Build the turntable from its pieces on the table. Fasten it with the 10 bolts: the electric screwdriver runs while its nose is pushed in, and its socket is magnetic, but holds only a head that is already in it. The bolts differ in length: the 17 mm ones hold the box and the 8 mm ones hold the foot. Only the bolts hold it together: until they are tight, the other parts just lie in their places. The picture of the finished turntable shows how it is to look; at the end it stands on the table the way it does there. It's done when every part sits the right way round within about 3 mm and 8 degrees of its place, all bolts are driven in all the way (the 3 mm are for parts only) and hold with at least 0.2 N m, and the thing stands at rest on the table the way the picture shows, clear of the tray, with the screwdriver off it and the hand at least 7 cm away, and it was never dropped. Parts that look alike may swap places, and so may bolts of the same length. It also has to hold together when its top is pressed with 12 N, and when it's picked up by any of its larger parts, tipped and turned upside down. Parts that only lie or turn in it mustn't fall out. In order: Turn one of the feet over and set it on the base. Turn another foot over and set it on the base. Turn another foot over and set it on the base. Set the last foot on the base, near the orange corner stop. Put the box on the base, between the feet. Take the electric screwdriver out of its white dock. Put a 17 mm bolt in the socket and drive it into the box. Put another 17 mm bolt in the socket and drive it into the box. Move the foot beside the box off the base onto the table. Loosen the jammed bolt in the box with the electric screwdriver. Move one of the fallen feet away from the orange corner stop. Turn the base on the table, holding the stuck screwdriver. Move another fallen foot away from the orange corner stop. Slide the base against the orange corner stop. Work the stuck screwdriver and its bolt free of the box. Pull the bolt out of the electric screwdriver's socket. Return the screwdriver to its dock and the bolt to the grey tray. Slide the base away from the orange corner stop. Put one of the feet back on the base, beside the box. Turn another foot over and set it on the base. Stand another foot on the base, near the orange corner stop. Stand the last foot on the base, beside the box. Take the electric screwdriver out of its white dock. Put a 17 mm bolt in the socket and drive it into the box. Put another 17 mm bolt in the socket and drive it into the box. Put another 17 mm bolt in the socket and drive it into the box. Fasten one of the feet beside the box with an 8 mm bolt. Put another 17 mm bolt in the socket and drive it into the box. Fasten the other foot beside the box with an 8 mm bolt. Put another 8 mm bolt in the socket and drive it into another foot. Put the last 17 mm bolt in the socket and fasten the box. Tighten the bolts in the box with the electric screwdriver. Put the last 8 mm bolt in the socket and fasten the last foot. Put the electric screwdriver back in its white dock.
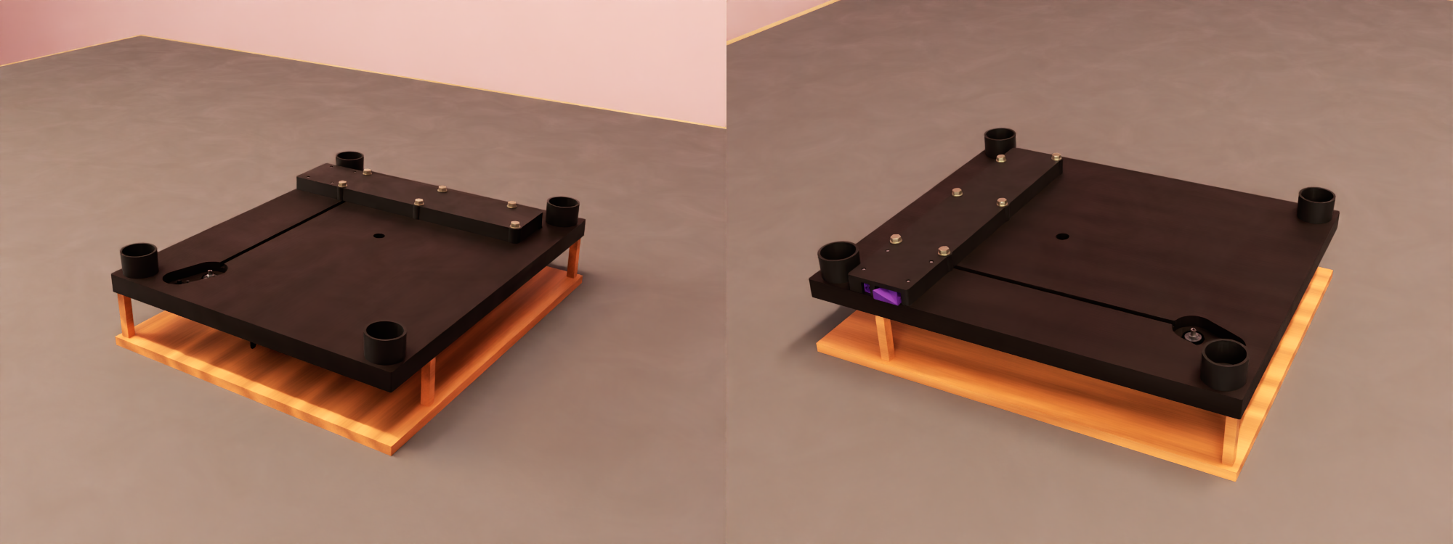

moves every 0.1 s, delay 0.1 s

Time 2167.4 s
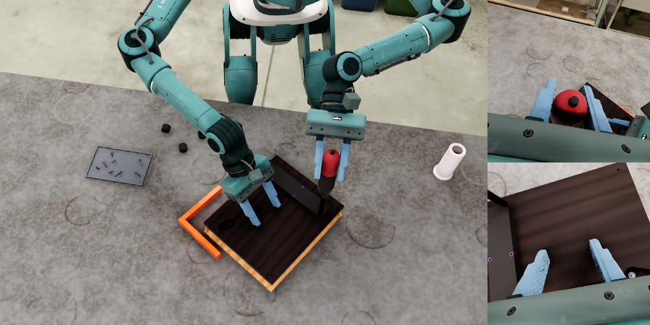C557 R515753378541580456428498430056e442704456 L544707371486550414402503518033e611685461

L495502500502500500500
L493503499503500499500
L492502498502500498500
L491503498503500498500
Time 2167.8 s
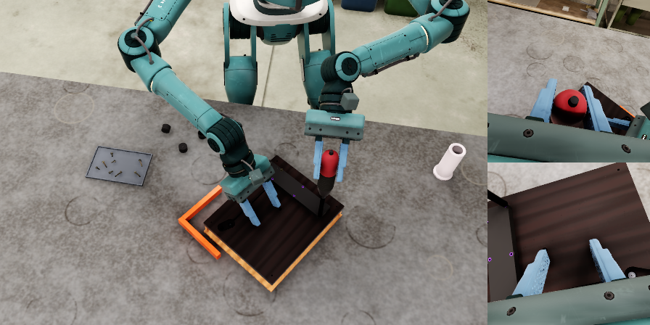C557 R515753378541580456428498430056e442704456 L543707371487551415402504517034e610685461

L491502497503500498500
L491502497503501499500
L492502498502501499500
L494503498
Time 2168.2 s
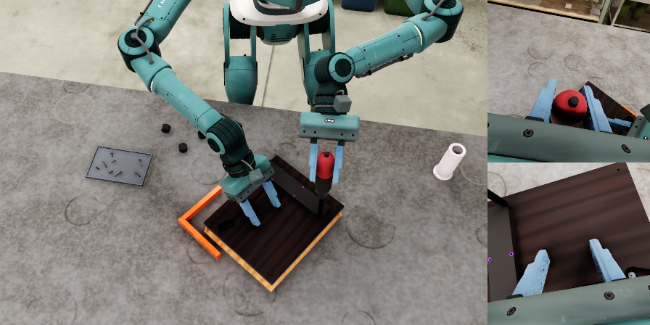C557 R515753378541580456428498430056e442704456 L541707370490553416402509517034e606684460

L494502498502500500500
hold
L495502498
L494502498502500501500
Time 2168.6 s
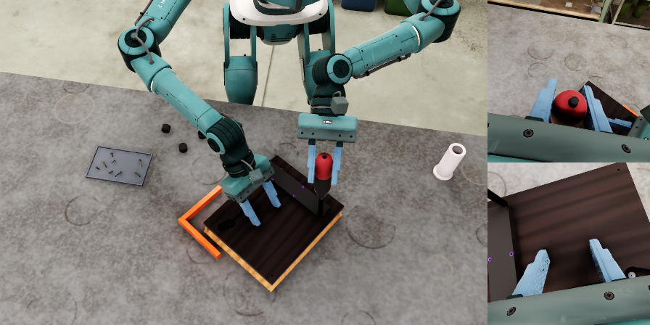C557 R515753378541580456428498430056e442704456 L540707369491554416402510517034e605683460

L494501498503500501500
hold
L495501499
L495501498502501501500
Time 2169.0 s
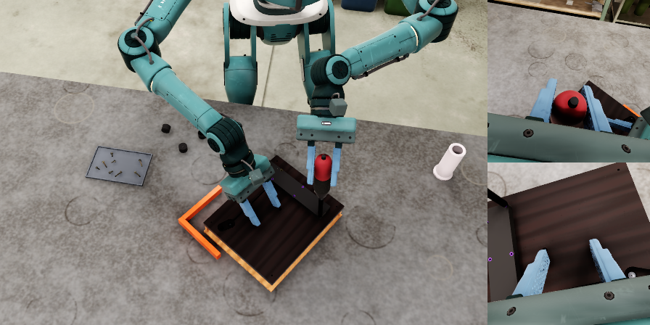C557 R515753378541580456428498430056e442704456 L540707369491555417402510517034e603683460

L495501498
L495502498502500501500
L495501499
hold
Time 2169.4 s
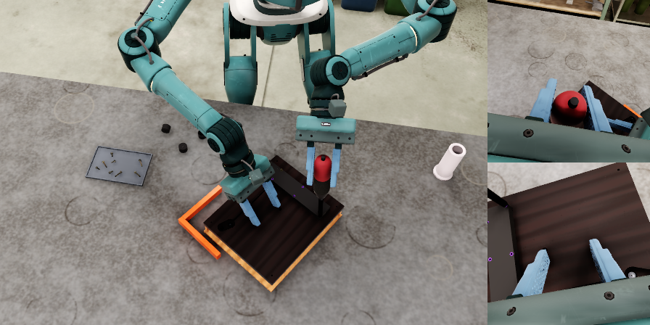C557 R515753378541580456428498430056e442704456 L540707368491555417402511517034e602683460

hold
hold
hold
hold
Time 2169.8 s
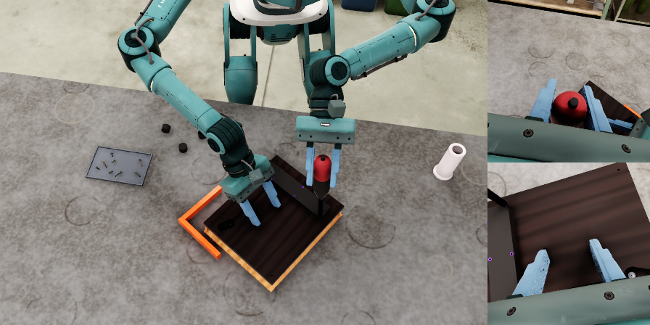C557 R515753378541580456428498430056e442704456 L540707368492556417402511517033e602683460

hold
hold
hold
hold
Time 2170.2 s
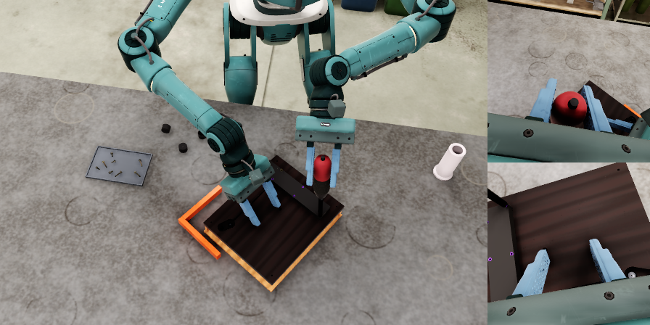C557 R515753378541580456428498430056e442704456 L540707368492556417402511517033e602683460

hold
hold
hold
hold
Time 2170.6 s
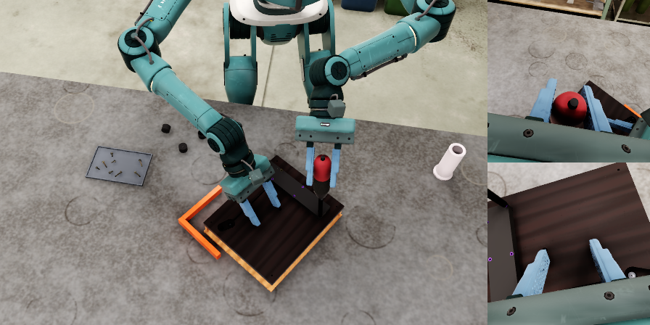C557 R515753378541580456428498430056e442704456 L540707368492556417402511517033e602683460

hold
hold
hold
hold
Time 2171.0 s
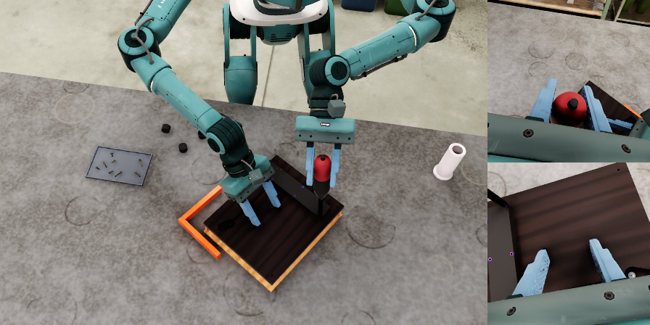C557 R515753378541580456428498430056e442704456 L540707368492556417402511517034e602683460

hold
hold
hold
L496501499
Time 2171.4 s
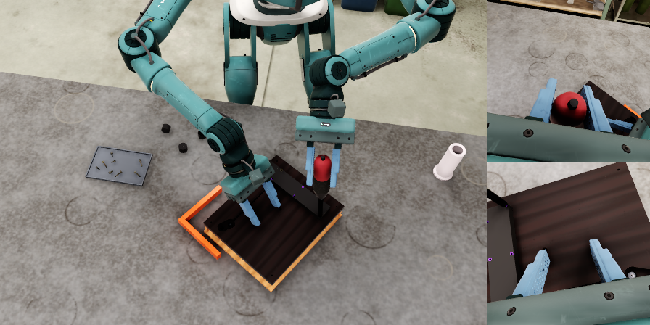C557 R515753378541580456428498430056e442704456 L540707368492556417402511517034e602683460

L495502497502500501500
L495502496
L496502495503501501500
L497503494
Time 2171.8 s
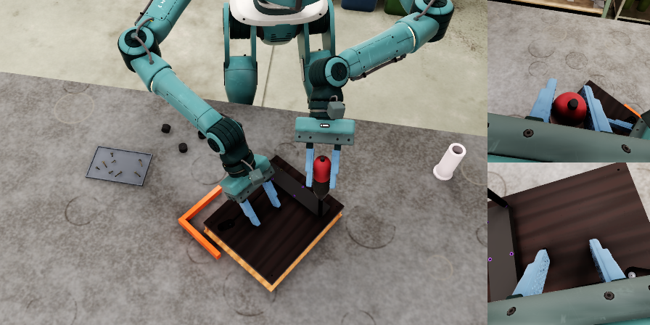C557 R515753378541580456428498430056e442704456 L539707367492557418402511517034e601683460

L496503493503500501500
L496503492503499501500
L497502493502500501500
L497502495501500501500
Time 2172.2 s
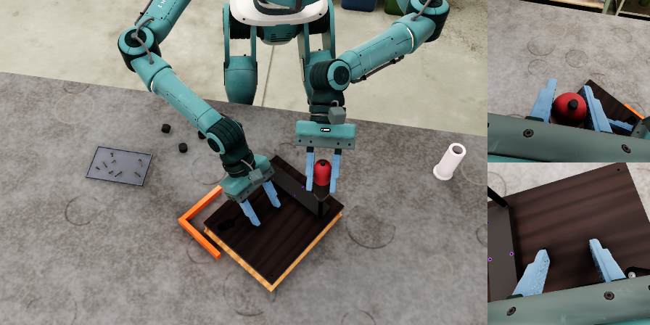C557 R515753378541580456428498430056e442704456 L539708365492560421402511518034e598682459

L498502496501500502500
L498502496
L498502496501500502500
L498502495501500501500
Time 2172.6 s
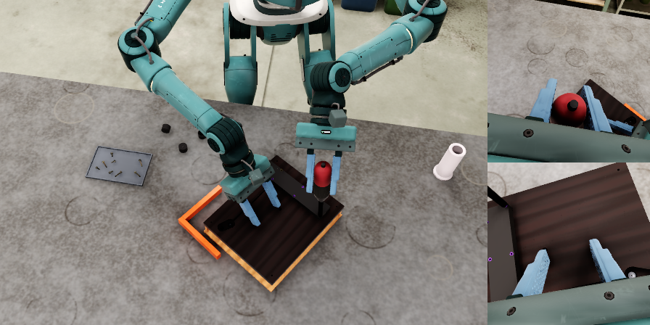C557 R515753378541580456428498430056e442704456 L540708364492562422402510518033e597683459

hold
L499501496
L499502496500500501500
L499501496
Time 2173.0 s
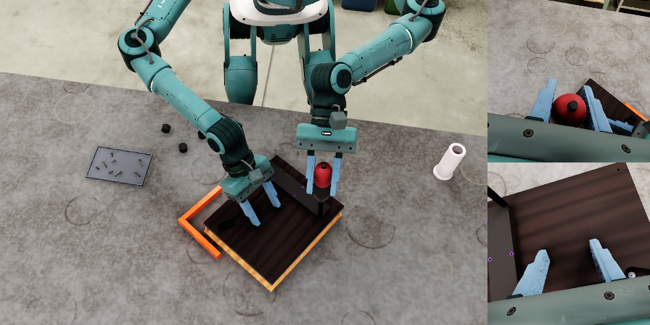C557 R515753378541580456428498430056e442704456 L540708364492563422402509518034e597683459

L499501496501500501500
L499501495
L499502496
L499501497
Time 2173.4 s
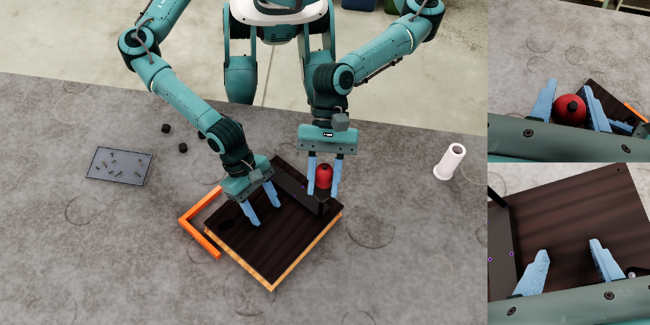C557 R515753378541580456428498430056e442704456 L540708363491564423402509519034e596682459

hold
hold
hold
hold
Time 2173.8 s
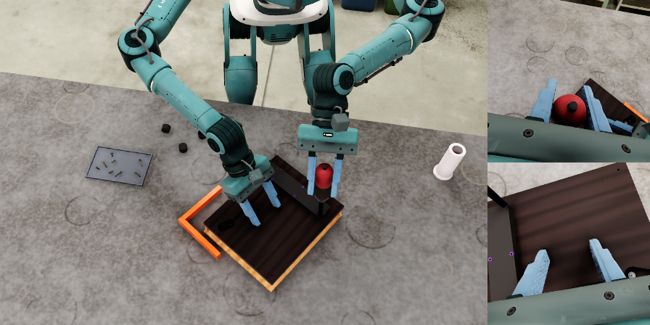C557 R515753378541580456428498430056e442704456 L540708363491564423402508519033e596682459

L499502496
L499502497
hold
L499502497
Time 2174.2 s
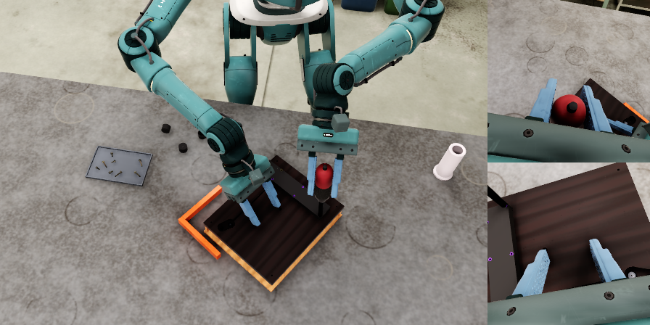C557 R515753378541580456428498430056e442704456 L540708363491564423402509519034e596682459

hold
L499502497
hold
hold
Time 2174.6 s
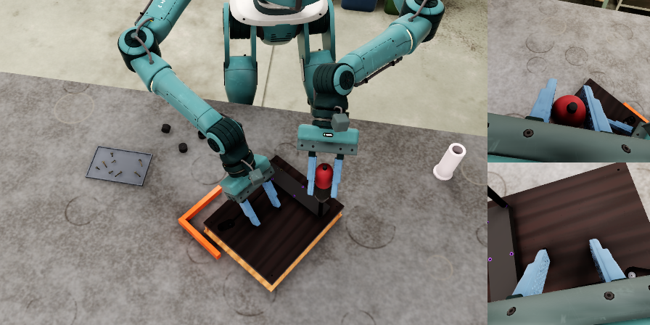C557 R515753378541580456428498430056e442704456 L540708363491564423402509519033e596682459

hold
hold
L499503497
L499502497
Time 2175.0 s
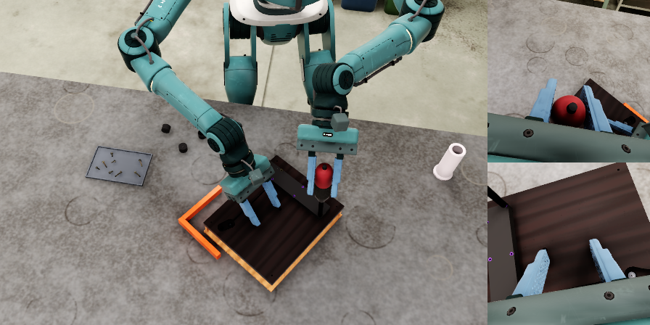C557 R515753378541580456428498430056e442704456 L540708363491564423402509518034e596682459

hold
L499503497
hold
hold
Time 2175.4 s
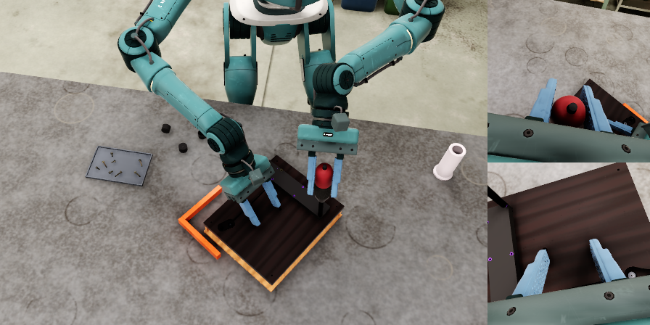C557 R515753378541580456428498430056e442704456 L540708363491563423402508519034e596682459

L500503498500500501500
L501502500
L502502500499499502500
L502502500
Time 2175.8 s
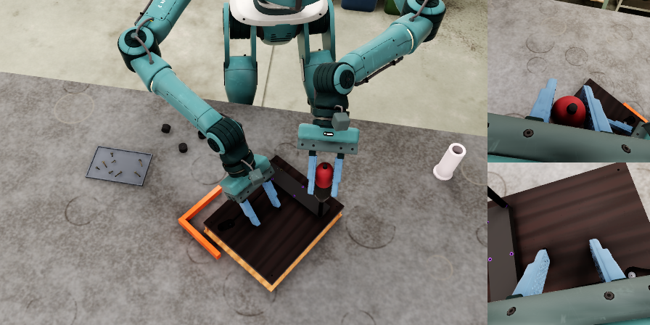C557 R515753378541580456428498430056e442704456 L540708364491563423402508518034e597682459

L501503499
L500504498500500501517
hold
hold
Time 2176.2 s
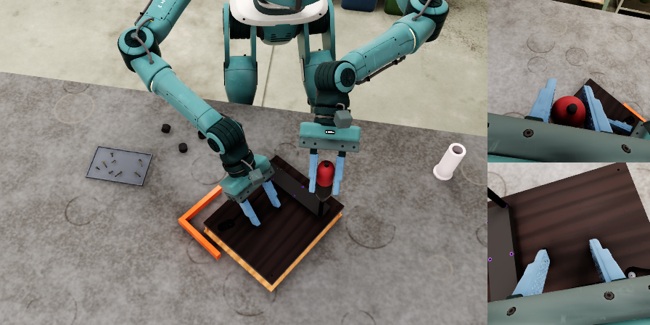C557 R515753378541580456428498430056e442704456 L541708364491563423402507518043e598683459

hold
hold
hold
hold
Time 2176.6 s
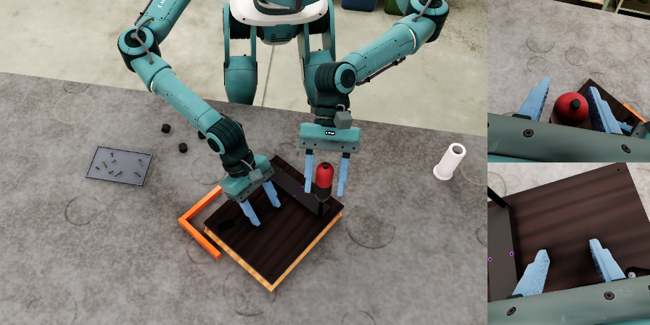C557 R515753378541580456428498430056e442704456 L541708364490562423402507518051e598683459

L500503498
L501505499
L501507500
L500507499
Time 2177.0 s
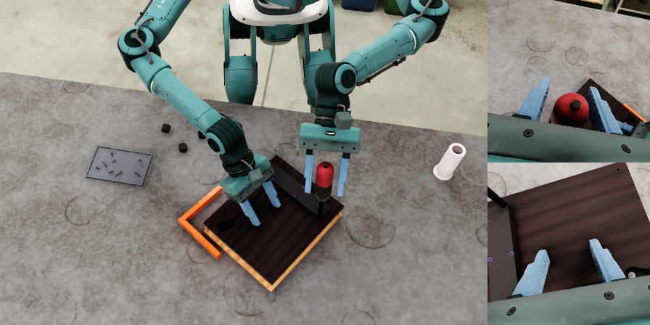C557 R515753378541580456428498430056e442704456 L541709364490562423402507518051e599683459

hold
hold
L500502499500500500460
hold
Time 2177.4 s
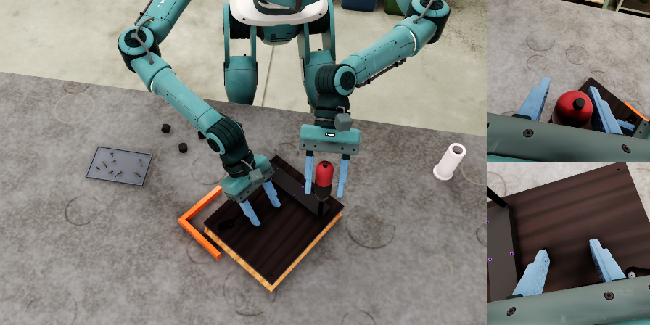C557 R515753378541580456428498430056e442704456 L541710364490562423402507518051e599684459

L500502498
hold
hold
hold
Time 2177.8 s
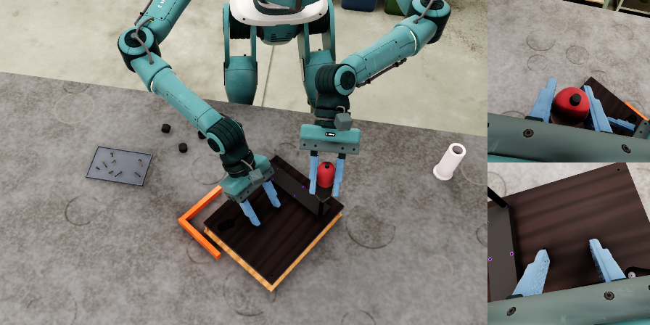C557 R515753378541580456428498430056e442704456 L541710365491563423402507518034e599684459

hold
hold
hold
hold
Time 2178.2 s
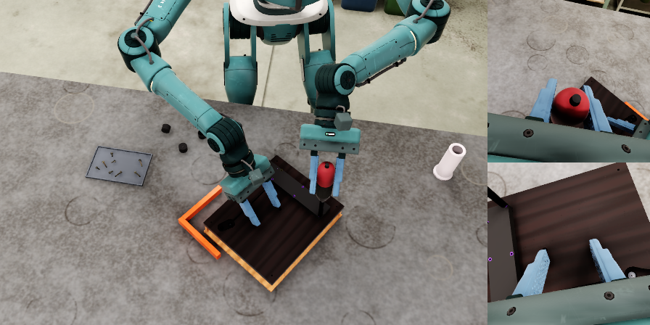C557 R515753378541580456428498430056e442704456 L541710365491563423402507518034e599684459

hold
hold
L499501497
hold
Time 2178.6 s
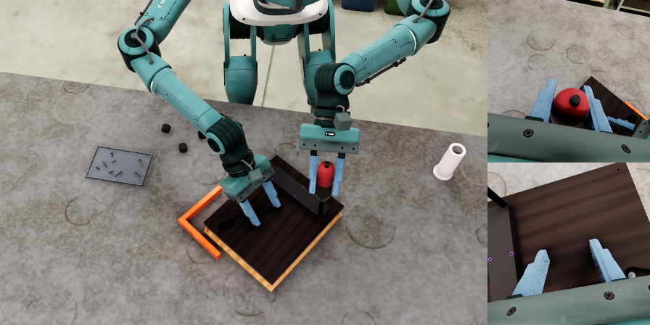C557 R515753378541580456428498430056e442704456 L541710365491563423402507517034e599684459

hold
hold
hold
hold
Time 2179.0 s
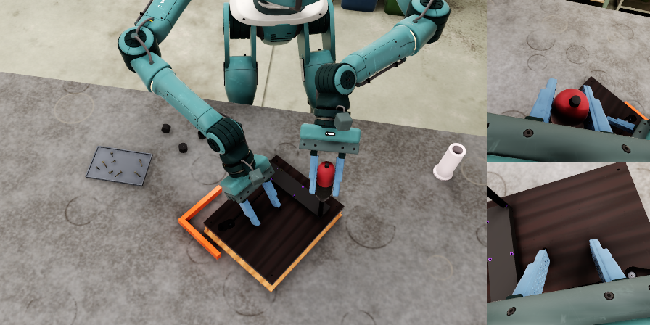C557 R515753378541580456428498430056e442704456 L541710365491563423402507518034e599683459

hold
hold
hold
L499504498
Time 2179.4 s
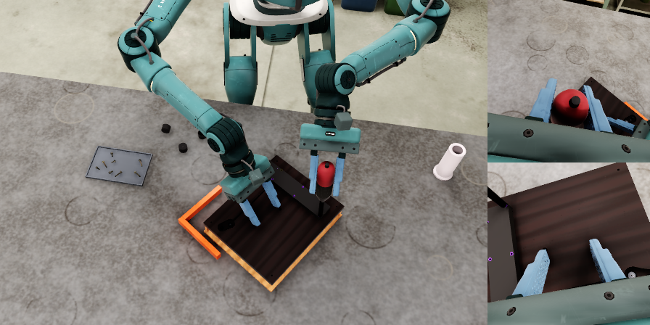C557 R515753378541580456428498430056e442704456 L541710365490563423402507518034e599683459

L499503498
hold
L499503497
hold
